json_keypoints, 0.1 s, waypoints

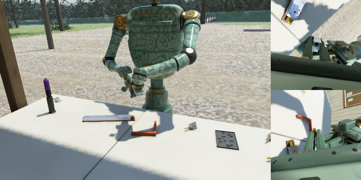R 367 12 166, 59 71 -39, 30 25 92, 7. L 403 -8 167, -49 -47 -73, -45 -58 68, 19. Base. Camera 1419 505 618, -84 -41 -35, -42 91 -4
{"right": {"points": [296.3, -73.8, 212.9, 362.6, 8.3, 154.1, 370.7, 15.0, 178.8]}, "left": {"points": [462.1, 48.7, 254.6, 394.0, -19.6, 180.5, 411.8, 3.2, 153.7]}, "base": [0.0, 0.0, 0.000]}

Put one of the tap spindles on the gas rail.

{"right": {"points": [295.8, -74.1, 213.2, 359.0, 5.5, 145.4, 372.9, 17.1, 187.5]}, "left": {"points": [461.6, 48.3, 255.0, 398.7, -14.9, 174.1, 407.7, -3.2, 160.5]}}
